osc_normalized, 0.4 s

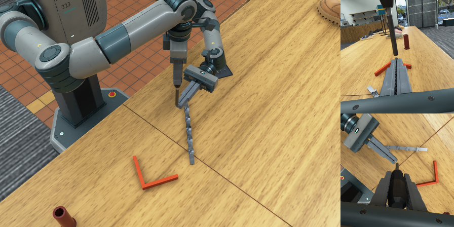R 625 -18 306, 0 0 -100, 62 -78 0, 29. L 623 3 147, 9 -99 -11, -100 -9 0, 2. Base. Camera 1058 -569 1020, -39 47 -79, 76 65 0

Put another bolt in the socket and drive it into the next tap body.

[-0.015, 0.049, -0.011, 0.000, 0.000, 0.000, 0.70, 0.000, 0.000, 0.000, 0.000, 0.000, 0.000, 1.00, 0.000, 0.000, 0.000]
